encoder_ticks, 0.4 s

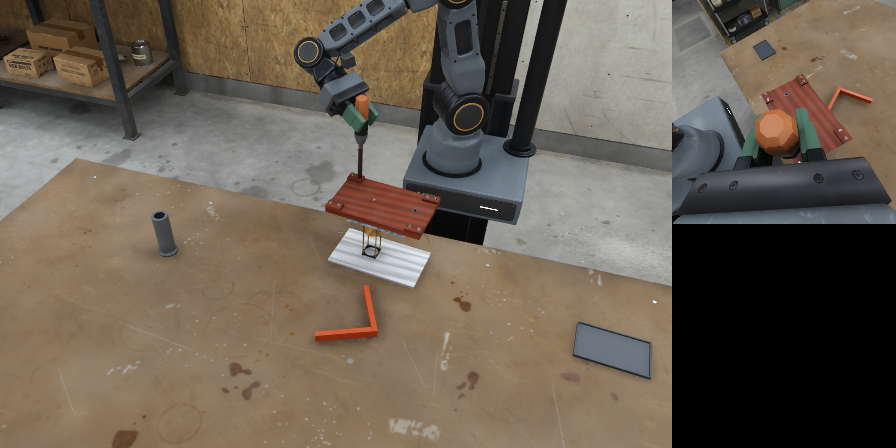R joints 60 5 116 49 99 -133, 322 -173 337, 40 78 -48, 89 -46 -1, 29. Torso joints 460. Base. Camera 1387 123 979, -72 -24 -65, -32 95 0
2727,2108,3371,2601,3169,539,29,460,0,0,2048

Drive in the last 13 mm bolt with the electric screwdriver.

2730,2104,3344,2598,3196,554,0,460,0,0,2048
